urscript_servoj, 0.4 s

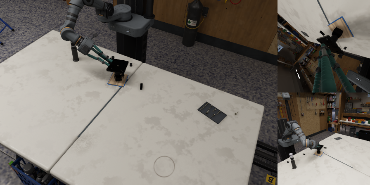R joints 22 -23 44 93 30 88 -72, 547 187 166, -23 79 -56, 14 -55 -83, 19. Torso joints 681. Base. Camera 1535 865 1098, -64 -30 -71, -46 89 4
servoj([0.3770, -0.3973, 0.7709, 1.6304, 0.5319, 1.5408, -1.2626])
rq_move(218)
set_torso([0.681])
set_base([0.000, 0.000, 0.0000])

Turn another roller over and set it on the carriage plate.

servoj([0.4400, -0.3716, 1.1106, 1.3966, 0.5470, 1.9603, -1.6157])
rq_move(255)
